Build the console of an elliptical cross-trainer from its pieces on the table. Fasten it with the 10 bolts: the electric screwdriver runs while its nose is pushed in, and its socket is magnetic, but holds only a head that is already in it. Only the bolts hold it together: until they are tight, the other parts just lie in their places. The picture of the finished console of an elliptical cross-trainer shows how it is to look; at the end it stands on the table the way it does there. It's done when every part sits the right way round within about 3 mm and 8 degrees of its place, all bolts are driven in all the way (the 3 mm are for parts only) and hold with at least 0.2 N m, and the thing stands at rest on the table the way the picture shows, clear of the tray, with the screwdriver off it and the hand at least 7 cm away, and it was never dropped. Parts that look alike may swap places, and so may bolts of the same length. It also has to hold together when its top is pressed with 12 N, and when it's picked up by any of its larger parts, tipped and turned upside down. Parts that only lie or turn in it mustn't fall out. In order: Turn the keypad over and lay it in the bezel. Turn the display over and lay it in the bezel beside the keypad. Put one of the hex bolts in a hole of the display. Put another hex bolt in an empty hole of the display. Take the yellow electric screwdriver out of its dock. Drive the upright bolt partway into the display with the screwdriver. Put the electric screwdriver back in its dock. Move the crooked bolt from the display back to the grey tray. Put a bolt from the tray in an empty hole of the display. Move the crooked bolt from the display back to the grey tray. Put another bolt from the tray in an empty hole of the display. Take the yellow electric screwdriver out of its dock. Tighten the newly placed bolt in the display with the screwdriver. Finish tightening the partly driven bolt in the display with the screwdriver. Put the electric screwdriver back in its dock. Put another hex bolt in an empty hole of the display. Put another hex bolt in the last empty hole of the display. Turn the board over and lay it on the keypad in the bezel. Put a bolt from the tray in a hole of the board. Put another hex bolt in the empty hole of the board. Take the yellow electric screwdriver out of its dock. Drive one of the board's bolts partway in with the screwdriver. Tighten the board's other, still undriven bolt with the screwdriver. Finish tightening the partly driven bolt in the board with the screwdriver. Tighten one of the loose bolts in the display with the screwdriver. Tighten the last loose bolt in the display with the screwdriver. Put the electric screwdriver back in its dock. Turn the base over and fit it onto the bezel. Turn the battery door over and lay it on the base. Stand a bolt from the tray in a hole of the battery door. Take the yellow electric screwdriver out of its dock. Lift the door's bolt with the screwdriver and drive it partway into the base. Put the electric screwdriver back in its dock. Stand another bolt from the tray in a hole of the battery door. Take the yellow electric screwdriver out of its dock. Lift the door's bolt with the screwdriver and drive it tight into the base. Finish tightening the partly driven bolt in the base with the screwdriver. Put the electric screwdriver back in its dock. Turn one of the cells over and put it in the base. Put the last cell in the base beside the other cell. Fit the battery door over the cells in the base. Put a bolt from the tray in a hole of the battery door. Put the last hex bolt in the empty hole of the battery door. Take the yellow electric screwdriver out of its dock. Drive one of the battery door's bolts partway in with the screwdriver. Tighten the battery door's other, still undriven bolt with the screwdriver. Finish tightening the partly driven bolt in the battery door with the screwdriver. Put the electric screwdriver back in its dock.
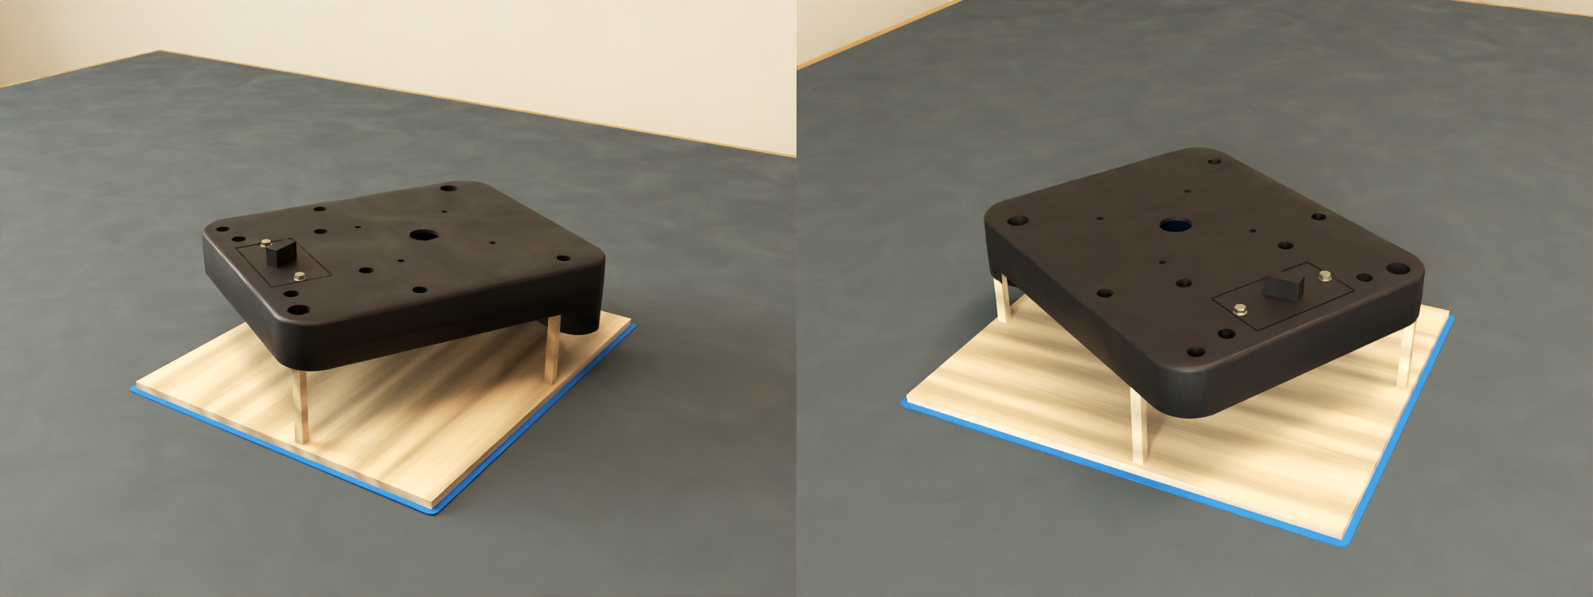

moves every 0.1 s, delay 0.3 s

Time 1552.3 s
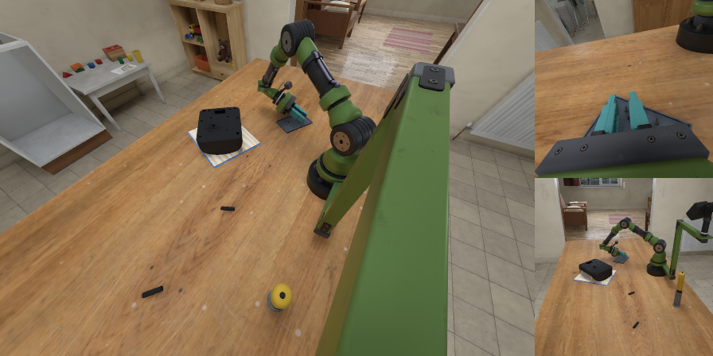C554 R541624425580545461456500410021e518541400

R499507500
R500506500
R501504500
R501502500
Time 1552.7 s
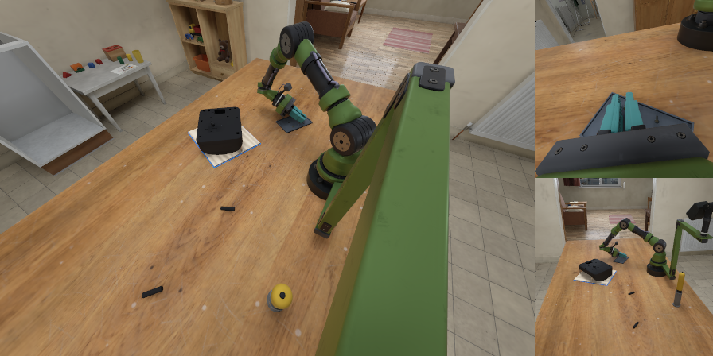C554 R540626425581545462457500410010e518542400

hold
hold
hold
hold
hold
